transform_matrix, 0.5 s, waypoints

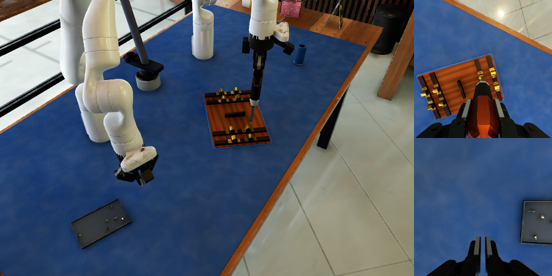R 378 -458 856, 3 12 -99, -38 -92 -12, 6. L 507 -28 1006, 3 -2 -100, 41 -91 3, 30. Camera 875 -878 1617, -40 60 -70, 84 55 0
right matrix: 0.924 -0.380 0.034 0.378 -0.381 -0.917 0.119 -0.458 -0.014 -0.123 -0.992 0.856; gripper: 0.006
left matrix: 0.910 0.413 0.032 0.507 0.414 -0.910 -0.023 -0.028 0.020 0.034 -0.999 1.006; gripper: 0.030

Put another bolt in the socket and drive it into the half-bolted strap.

right matrix: 0.492 -0.871 0.005 0.357 -0.871 -0.492 0.023 -0.531 -0.018 -0.015 -1.000 0.826; gripper: 0.008
left matrix: 0.940 0.340 0.043 0.508 0.340 -0.940 0.000 -0.024 0.041 0.015 -0.999 0.985; gripper: 0.000
